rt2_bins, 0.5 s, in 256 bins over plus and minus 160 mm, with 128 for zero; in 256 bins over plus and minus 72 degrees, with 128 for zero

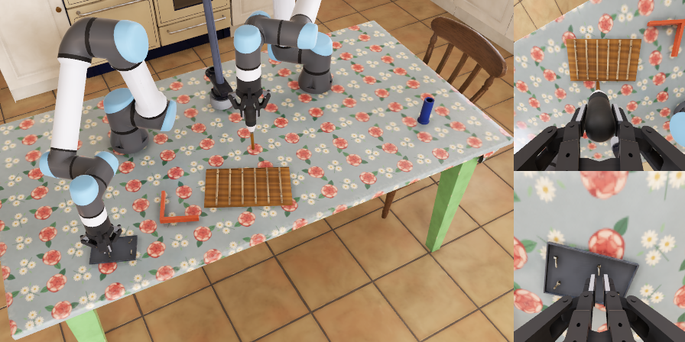R 553 -626 807, 1 -1 -100, -8 -100 1, 10. L 445 -64 1074, 0 1 -100, -40 -92 -1, 36. Camera 1603 -565 2151, -62 28 -73, 42 91 -1

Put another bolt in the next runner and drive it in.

0 128 128 128 128 128 128 225 126 71 126 128 128 128 174
